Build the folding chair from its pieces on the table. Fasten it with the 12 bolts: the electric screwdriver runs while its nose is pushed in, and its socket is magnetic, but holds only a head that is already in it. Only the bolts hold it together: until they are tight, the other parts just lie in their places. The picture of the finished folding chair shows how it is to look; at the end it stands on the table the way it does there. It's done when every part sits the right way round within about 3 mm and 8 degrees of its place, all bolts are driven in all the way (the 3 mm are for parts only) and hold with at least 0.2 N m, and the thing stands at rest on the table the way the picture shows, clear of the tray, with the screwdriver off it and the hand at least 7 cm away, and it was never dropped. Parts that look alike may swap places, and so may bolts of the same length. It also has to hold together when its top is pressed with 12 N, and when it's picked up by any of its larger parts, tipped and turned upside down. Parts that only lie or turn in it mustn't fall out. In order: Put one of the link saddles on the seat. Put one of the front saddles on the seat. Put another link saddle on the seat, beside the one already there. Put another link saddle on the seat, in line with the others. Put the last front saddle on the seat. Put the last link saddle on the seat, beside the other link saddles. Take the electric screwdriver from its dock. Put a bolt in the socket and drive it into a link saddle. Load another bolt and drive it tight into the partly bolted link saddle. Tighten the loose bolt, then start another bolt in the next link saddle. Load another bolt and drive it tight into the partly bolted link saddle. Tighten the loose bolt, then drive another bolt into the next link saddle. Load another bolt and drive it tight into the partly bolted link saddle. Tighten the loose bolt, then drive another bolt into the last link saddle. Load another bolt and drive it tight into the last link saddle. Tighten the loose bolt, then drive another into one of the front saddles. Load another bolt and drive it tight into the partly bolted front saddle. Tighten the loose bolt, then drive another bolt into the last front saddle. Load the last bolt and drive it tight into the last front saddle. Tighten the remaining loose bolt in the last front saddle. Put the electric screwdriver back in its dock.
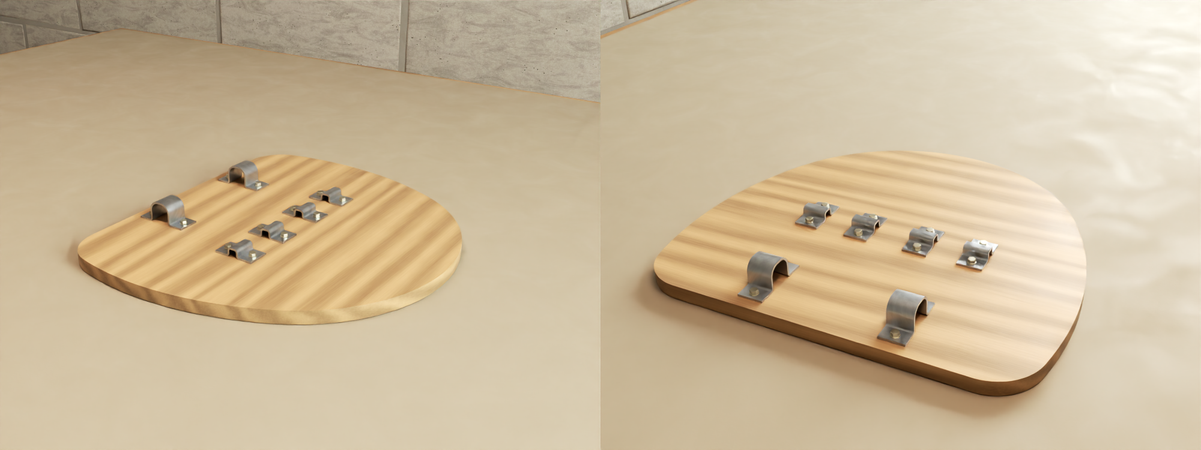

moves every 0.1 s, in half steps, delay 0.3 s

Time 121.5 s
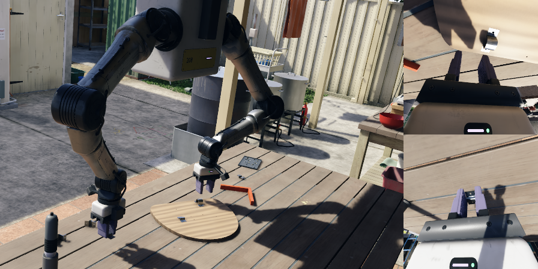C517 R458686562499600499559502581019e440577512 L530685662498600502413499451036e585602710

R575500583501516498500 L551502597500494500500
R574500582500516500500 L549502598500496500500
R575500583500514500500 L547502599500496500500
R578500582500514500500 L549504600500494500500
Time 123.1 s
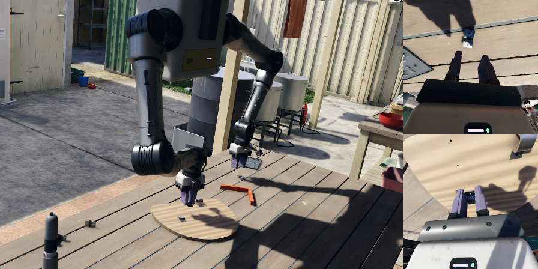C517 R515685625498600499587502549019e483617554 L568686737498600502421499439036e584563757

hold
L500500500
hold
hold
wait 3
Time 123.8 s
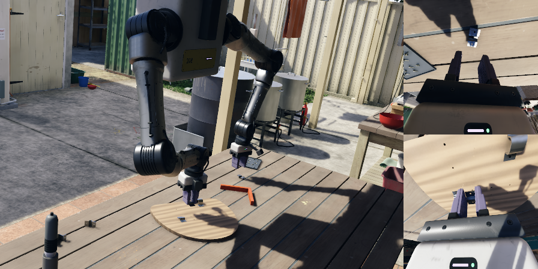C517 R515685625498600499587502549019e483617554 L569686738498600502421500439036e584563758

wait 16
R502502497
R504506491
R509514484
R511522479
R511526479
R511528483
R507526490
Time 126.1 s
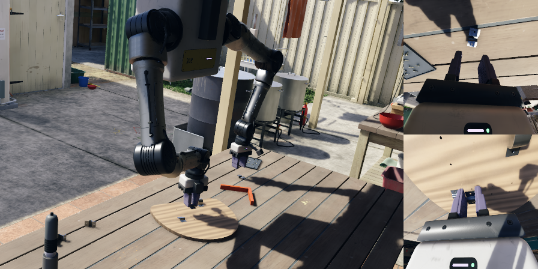C517 R517688622498600499587502549019e483616553 L569686738498600502421500439036e584563758

R502522497
R498516499
R497510500
hold
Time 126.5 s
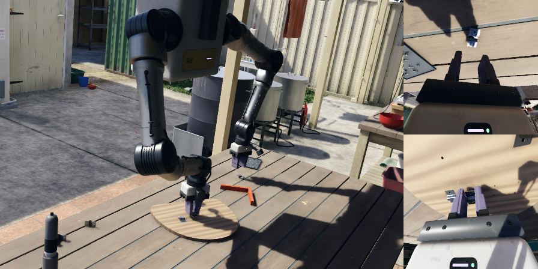C517 R519693619498600499587502549019e483616553 L569686738498600502421500439036e584563758

R500504500
R500504500
hold
R500502500
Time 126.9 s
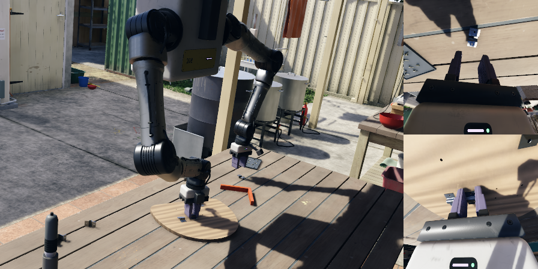C517 R518695619498600499587502549019e483617554 L569686738498600502421500439036e584563758

hold
hold
hold
hold
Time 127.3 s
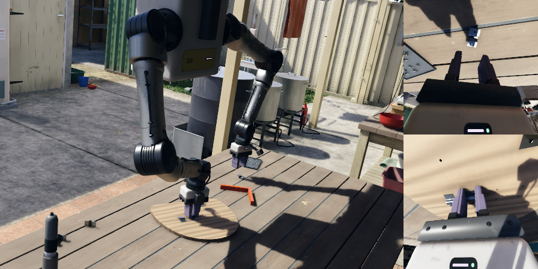C517 R518695619498600499587502549019e483617554 L569686738498600502421500439036e584563758

hold
hold
R500500500500500500515
R500500500500500500509
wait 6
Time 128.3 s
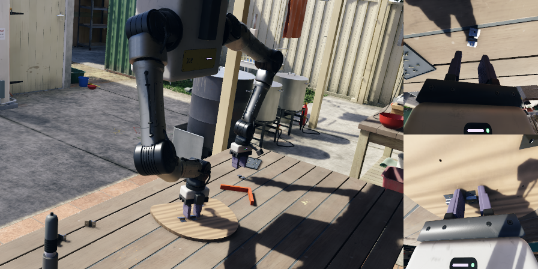C517 R518695619498600499587502549032e483617554 L569686738498600502421500439036e584563758

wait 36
L500506500
L497514500
L498528499
L500538500
L500538500
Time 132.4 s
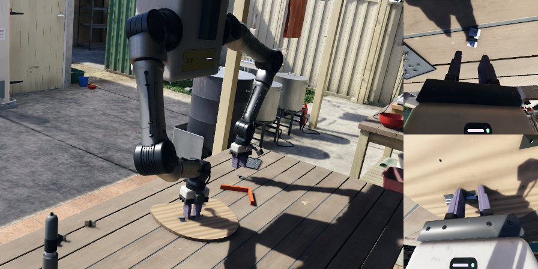C517 R518695620498600499587502549028e483617554 L569687738498600502421500439036e584564757

L498534499
L500524500
L500514500
hold
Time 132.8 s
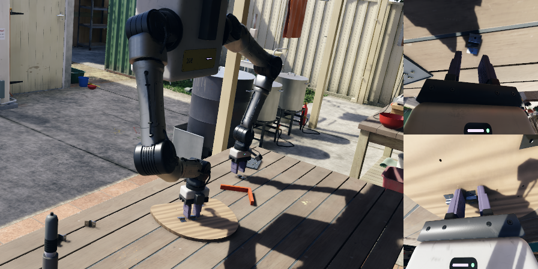C517 R518695619498600499587502549028e483617554 L569694738498600502421500439036e583571754

hold
L498500499500498500464
hold
L500500500
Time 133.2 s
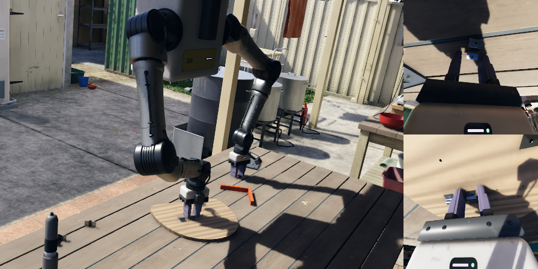C517 R518695620498600499587502549028e483617554 L569697738498600502421500439036e583573753

hold
hold
hold
hold
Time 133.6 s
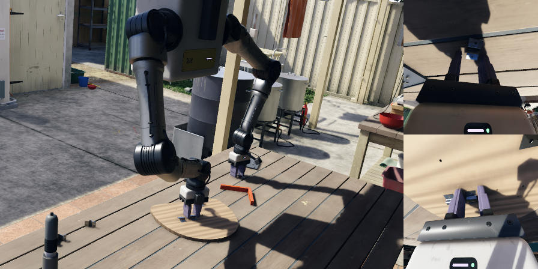C517 R518695619498600499587502549028e483617554 L569697738498600502421500438027e583573753

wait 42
R500496500 L500494500
R502490501 L498488499
R503480500 L500482500
R502470501 L502480501
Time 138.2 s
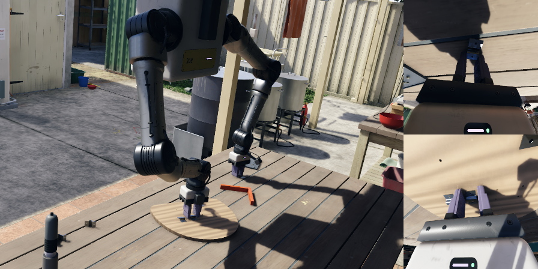C517 R518695619498600499587502549028e483617554 L569697738498600502421500438019e583572753

R503470502503500500500 L498474493497504500500
R506478502506500499508 L492468481493508500500
R518476506516496499500 L482462464484516498500
R533466513527492501500 L473462444474524495500
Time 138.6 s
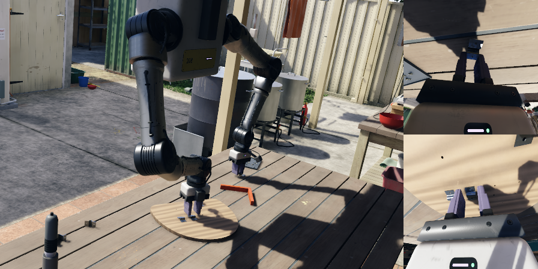C517 R519690620498600500587502549028e483616552 L569693737498600502421500439019e584568755

R548456519541488499500 L467462424466532492500
R555452527552486497500 L464464409460540490500
R564448529560484498500 L465464400455542486500
R571444529564482496500 L471464397453542482500
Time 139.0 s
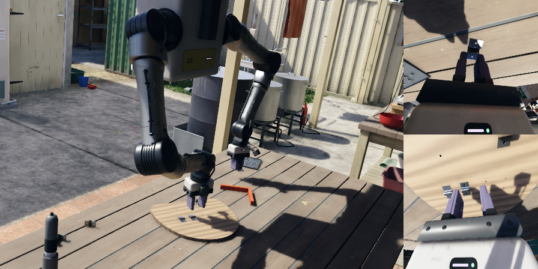C517 R524684622498599514585494552036e486613547 L564685728500599488413494451019e581564760

R575440530565484494500 L479462399453542476500
R574440529566486493500 L486458396453540472500
R575438527566488490500 L494458400453538469500
R576438526564490489500 L501458400453536466500e502526484
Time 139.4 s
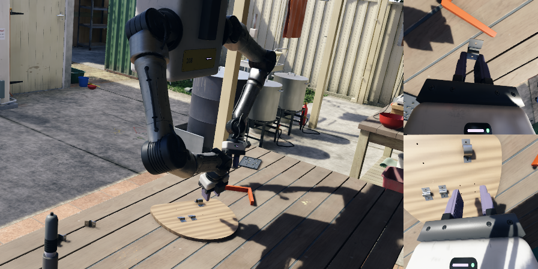C517 R538673629496584555578468554036e493607541 L556676708502590457402494482019e576565762

R573438526565492487500 L509460403452532464500
R571438526567494485500 L515458405454530462500
R565442524561496486500 L524456410454526458500
R557448521554498489500 L536456414454522455500
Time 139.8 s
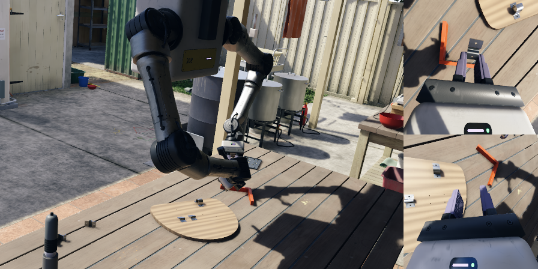C517 R554660635495550586570441539036e496608546 L555667687505569428402516508019e576571760

R545458514541498489500 L545456418455518453500
R530472507529498492500 L548456421455514453500
R516484505515500497500 L550460428458510456500
R506494502 L549466436465508460500
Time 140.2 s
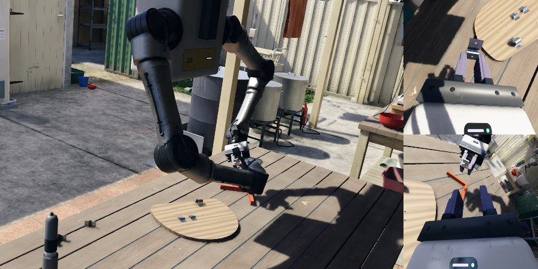C517 R567648640495511599563423512036e499614560 L560659669507539408415550514019e578577754

L539474452473504469500
R500500500500500500500 L529484469480502480500
L517492485490502490500
hold
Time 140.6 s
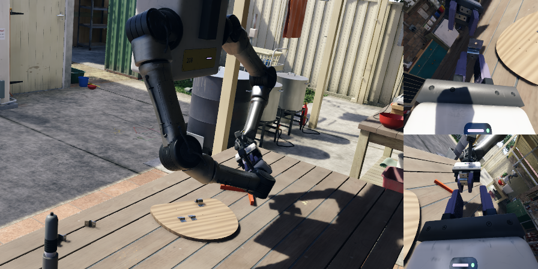C517 R570645641495501600561421504036e500614563 L570651655507509401435576502019e581584747

hold
L499500502500498500500
hold
L500500500
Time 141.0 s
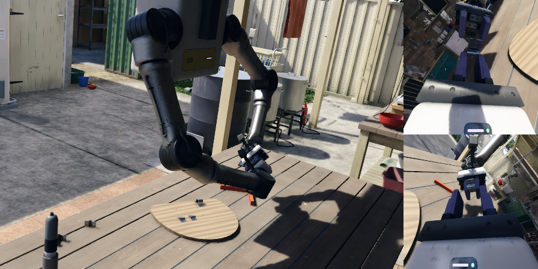C517 R570645641495501600561421504036e500614563 L573650652507502400440580497019e581585745

hold
hold
hold
hold
hold
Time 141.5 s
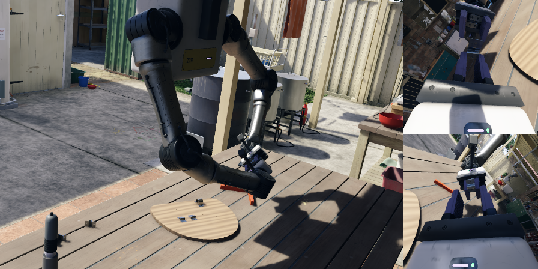C517 R570645641495501600561421504036e500614563 L573650652508502400440580497019e581585745

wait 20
R499500502
R500500507
R499500514
R498500526499498502500
R496500535
R496500538
R495500536
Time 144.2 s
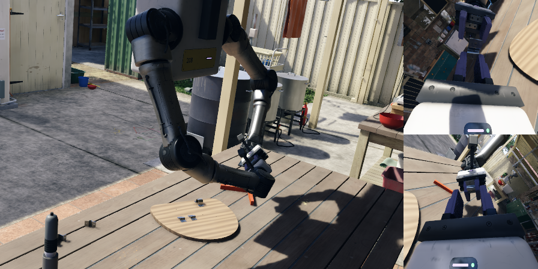C517 R570645644494501600561421505036e501615565 L573650652508502400440580497019e581585745

R495500529
R497500520e505500506
R499500512
R500500507
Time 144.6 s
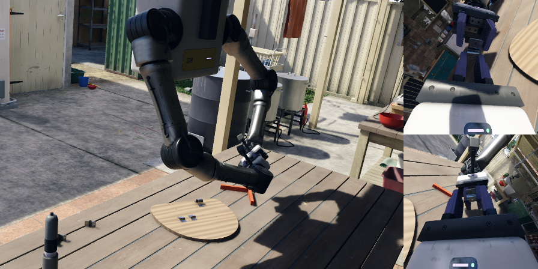C517 R569645652494502600561421505036e501616569 L573650652508502400440580497019e581585745

hold
hold
R500500500500500500464
hold
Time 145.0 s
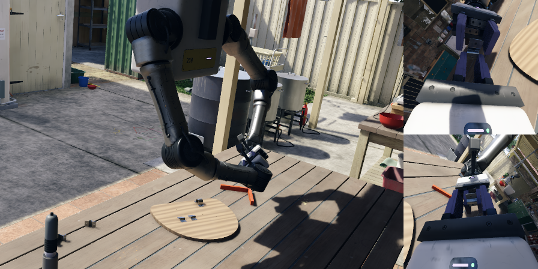C517 R569645653494502600561421505036e502616569 L573650652508502400440580497019e581585745

hold
hold
hold
hold
hold
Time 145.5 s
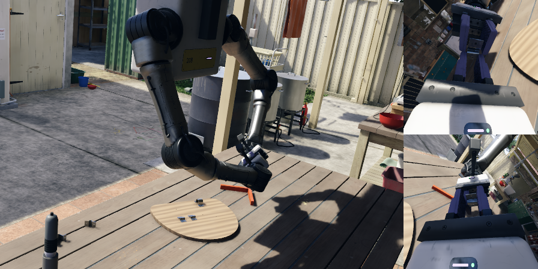C517 R569645654494502600561421505020e502616569 L573650652508502400440580497019e581585745

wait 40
L500500500500500500515
hold
hold
hold
hold
hold
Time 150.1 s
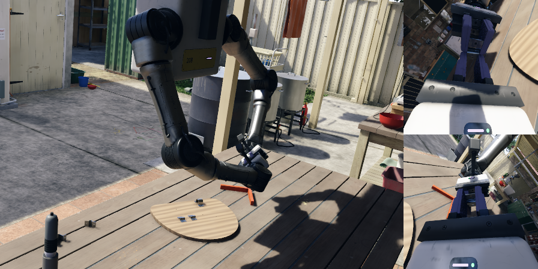C517 R568645654494502600561421505020e502616569 L573650652507502400441580497027e581585745

R500500493 L499500504
R502498484 L500500513
R498502473494500501500 L499500527e505488506
R491510463488500503500 L500500543
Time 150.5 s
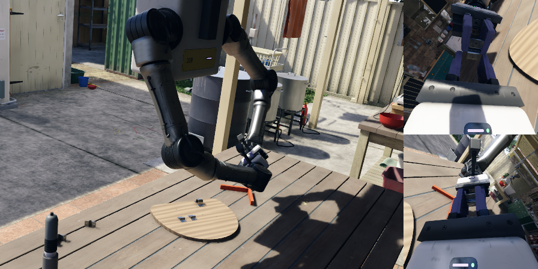C517 R569645653494502600561421505020e502616569 L573650653507502400441580497034e581585745

R476526462475502506500 L506500555504500501505
R462542468458502508500 L511502561513500503500
R450554477445504513500e494472425 L524504561526500502500
R443560482436506514500 L541508554541500506500
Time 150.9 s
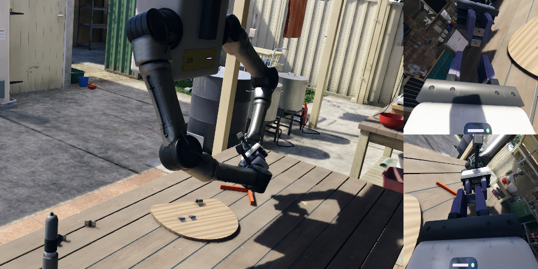C517 R566648646494511599563423513020e499614562 L573650661508503400440580498034e581581748

R439562484432508513500 L556510545552500507500
R437562484433508512500 L565510540561498509500
R438558483436510511500 L566508538564498509500
R441556482440512509500 L564506539562498507500
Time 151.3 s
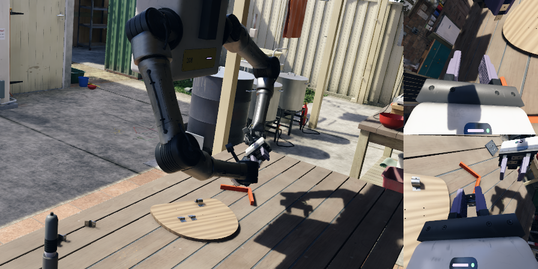C517 R554661641495553585571442540020e500607547 L581651672507530405437576520039e584568756

R448550483444514507500 L558506537558498507503
R461538488456512504500 L544504528546498505500
R476526492468508503500 L533502520533498503500
R479522494473506502500 L526502515524498501500
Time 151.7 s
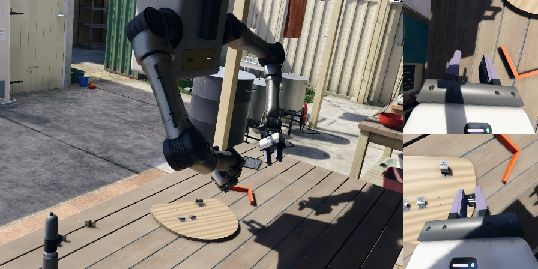C517 R541672637496584555578469554020e503605545 L594652680505569428433556549039e587555758

R478522493476506502500 L523502515523498503494
R478520493477506500500 L522502514523498503500
R476522492474508501500 L531502516529498502500
R469528491466510502500 L543504526540498503504e545466454
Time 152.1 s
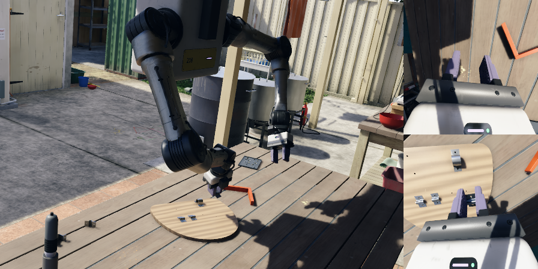C517 R536677635497593536582481555020e502608549 L601653683505583444431543558042e593548754

R463532489459512501500 L556502533550498503500e542470454
R467528490463510499500 L554500534554498506500e531484463
R472522491472508501500 L550500536554496506500e522498471
R482512494483504499500 L539498528542496504500e513506480
